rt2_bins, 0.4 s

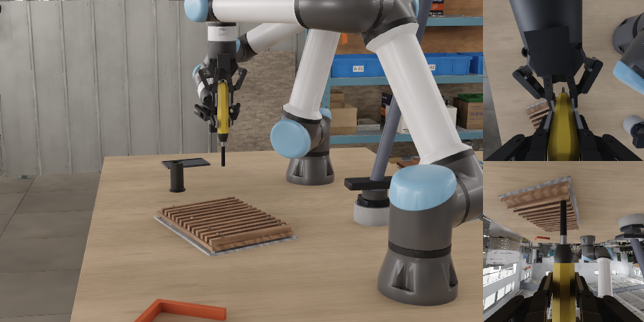R 355 -243 226, -8 94 -34, -100 -8 0, 30. L 354 -234 291, 0 0 -100, -100 4 0, 29. Camera 569 1569 539, -14 -96 -23, -99 15 0

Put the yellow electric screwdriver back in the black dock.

0 128 128 128 128 128 128 196 128 128 127 129 130 128 100
